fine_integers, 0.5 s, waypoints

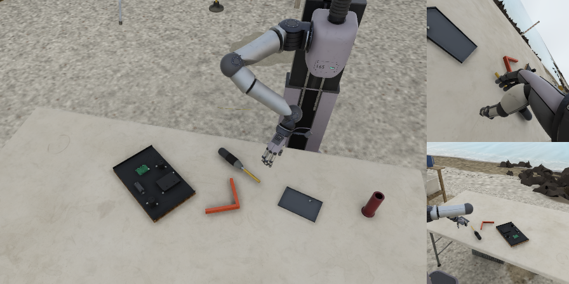R 414 -142 66, 0 0 -100, 86 -51 0, 60, tips 12 3 105, 18 75 106, 3 76 105, -11 76 102. Base. Camera 1268 -201 1125, -64 -14 -76, -21 98 -1
41435,-14225,6559,27271,15567,-81,5998,1233,323,10482,1801,7549,10555,343,7613,10516,-1083,7602,10242,0,0,0

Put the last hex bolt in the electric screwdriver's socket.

41420,-14310,6555,27289,15565,-62,6026,1236,305,10480,1797,7570,10554,339,7592,10515,-1080,7622,10241,25,4331,28
